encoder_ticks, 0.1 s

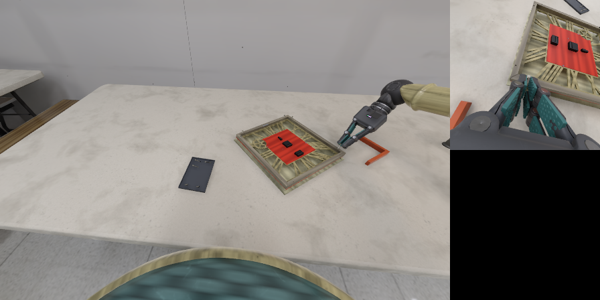R joints 126 61 43 91 -35 -87 70, 676 -411 816, -35 53 -77, 82 57 3, 6. Torso joints 411. Base. Head 6 44. Camera 132 8 1263, 71 8 -70, 11 -99 0
3484,2745,2542,3080,1652,1054,2840,6,411,0,0,2048,2119,2553

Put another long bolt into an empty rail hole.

3483,2745,2541,3080,1652,1055,2839,0,411,0,0,2048,2119,2554
